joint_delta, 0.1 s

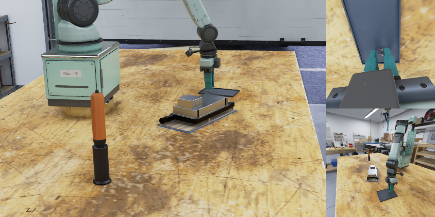R joints -41 61 -7 92 21 24 30, 424 300 31, 4 8 -100, -18 -98 -9, 17. Camera 637 -1728 570, -19 94 -30, 98 19 -2

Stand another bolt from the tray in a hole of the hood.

R563480571543477430399497
